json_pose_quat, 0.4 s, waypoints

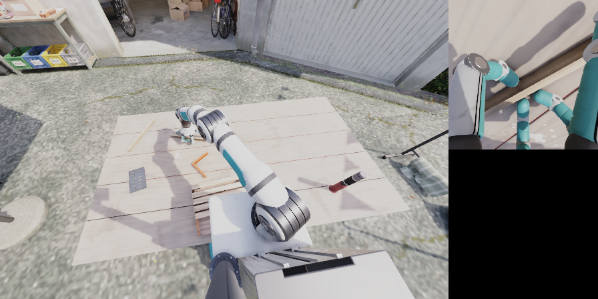R 682 327 771, 0 -1 -100, -96 28 0, 29, tips 0 -23 132, 112 -36 130, 13 18 133, -14 18 133, -110 -35 132. Base. Head -8 58. Camera 12 179 1655, 52 -8 -85, -14 -99 0
{"arm": {"position": [0.682, 0.327, 0.771], "rotation": [0.003, 0.602, -0.799, 0.001], "gripper": 0.029, "thumb": [0.000, -0.023, 0.132], "index": [0.112, -0.036, 0.130], "middle": [0.013, 0.018, 0.133], "ring": [-0.014, 0.018, 0.133], "little": [-0.110, -0.035, 0.132]}, "base": [0.000, 0.000, 0.000], "head": [-0.140, 1.012]}

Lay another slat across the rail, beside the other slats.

{"arm": {"gripper": 0.014, "thumb": [0.000, -0.015, 0.132], "index": [0.112, -0.037, 0.130], "middle": [0.008, 0.012, 0.133], "ring": [-0.009, 0.012, 0.133], "little": [-0.113, -0.036, 0.129]}, "head": [-0.143, 1.010]}
